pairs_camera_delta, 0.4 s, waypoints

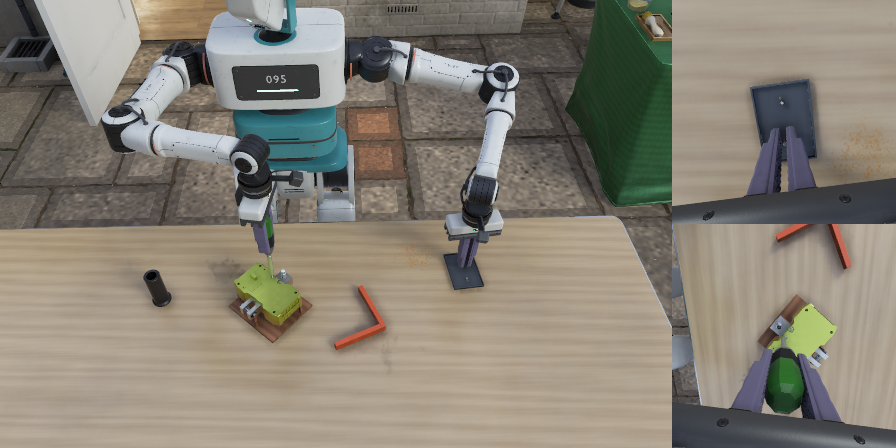R -158 39 1253, 2 67 74, -16 74 -66, 32. L 336 96 1440, 2 66 75, -99 11 -7, 8. Base. Camera 1173, -3 -67 -75

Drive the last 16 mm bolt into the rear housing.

R: position x=+0 y=+0 z=+0 rotation rx=+0.1 ry=+0.0 rz=+0.1 grip=-32 | L: position x=+0 y=+0 z=+0 grip=+1 | base forward=+0 left=+0 turn_left=+0.0
